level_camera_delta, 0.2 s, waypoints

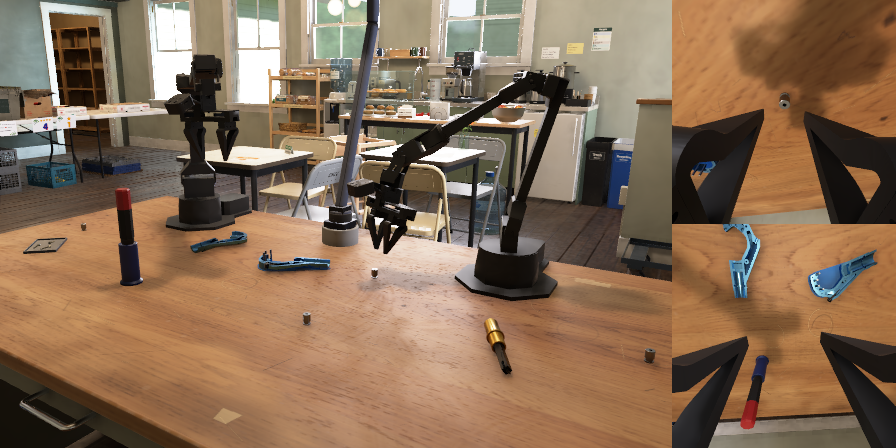R -283 186 1282, 4 100 -1, 86 -4 -51, 66. L 102 378 1199, -23 97 -12, 46 0 -89, 36. Camera 450, 0 26 96, 100 0 0

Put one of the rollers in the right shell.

R500500500 L499502500500500500503
